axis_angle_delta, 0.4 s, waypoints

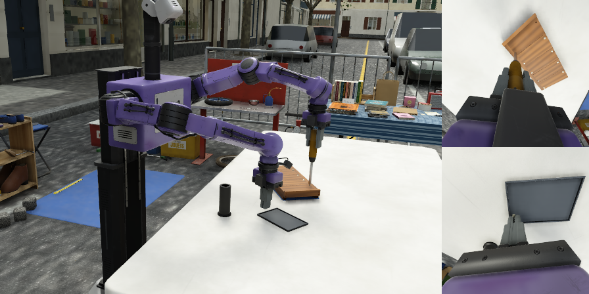R 573 -82 803, -1 -1 -100, 95 -33 0, 2. L 652 193 966, 0 0 -100, -98 19 0, 30. Base. Camera 1028 -1365 1392, -42 86 -28, 89 45 3

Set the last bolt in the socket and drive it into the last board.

right position: -1.0 2.9 2.2; rotation: 0.96 0.06 0.28 25.5; gripper: 0.0
left position: 0.0 0.0 -0.8; rotation: 0.94 -0.33 0.02 0.1; gripper: 0.0
base: 0.0 0.0 0.0
